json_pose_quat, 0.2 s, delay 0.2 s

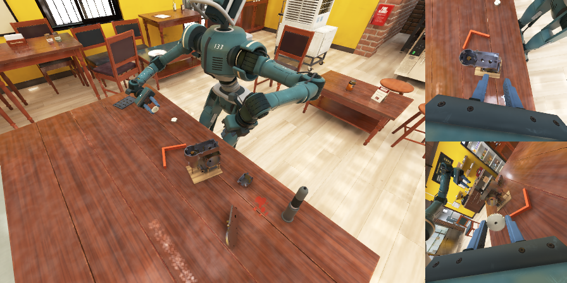R 463 -69 176, -2 97 -24, 75 -14 -65, 40. L 393 412 274, 0 -50 -87, -93 32 -18, 33. Base. Camera 806 777 766, -48 -53 -70, -74 67 1
{"right": {"position": [0.463, -0.069, 0.176], "rotation": [0.565, -0.716, -0.331, -0.245], "gripper": 0.040}, "left": {"position": [0.393, 0.412, 0.274], "rotation": [0.146, 0.543, -0.799, 0.213], "gripper": 0.033}, "base": [0.000, 0.000, 0.000]}

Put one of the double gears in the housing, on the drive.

{"right": {"position": [0.447, 0.020, 0.221], "rotation": [0.757, -0.582, -0.186, -0.232], "gripper": 0.030}, "left": {"position": [0.408, 0.316, 0.272], "rotation": [0.189, 0.516, -0.785, 0.288]}}
